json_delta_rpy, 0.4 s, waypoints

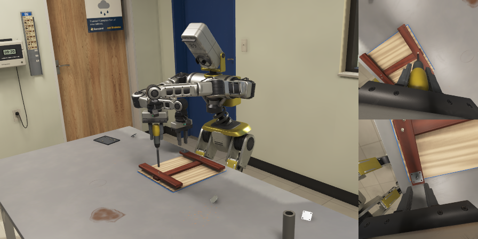R 305 -15 842, -1 0 -100, 98 -18 -1, 30. L 591 89 977, 1 1 -100, 58 -82 0, 34. Base. Camera 1686 1253 1529, -70 -65 -29, -67 74 -5

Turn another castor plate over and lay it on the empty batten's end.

{"right": {"position": {"x": -0.3, "y": -4.8, "z": -0.1}, "rotation": {"roll": -0.1, "pitch": 0.2, "yaw": -0.8}}, "left": {"position": {"x": 0.6, "y": -8.5, "z": 0.9}, "rotation": {"roll": 0.0, "pitch": -0.2, "yaw": -1.2}, "grip": 0.22}, "base": {"forward": -51.6, "left": 0.2, "turn_left": -1.4}}
